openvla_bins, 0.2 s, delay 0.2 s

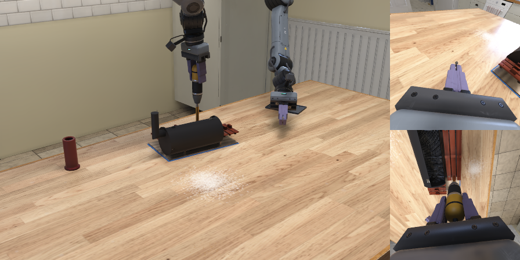R 10 -180 1572, 10 89 44, -63 -29 72, 36. L 310 -35 1609, -15 74 -66, -98 -6 16, 2. Base. Camera 647, -1 -93 -38

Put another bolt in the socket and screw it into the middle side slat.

127 128 127 128 128 128 0 128 128 128 128 128 128 0 128 128 128
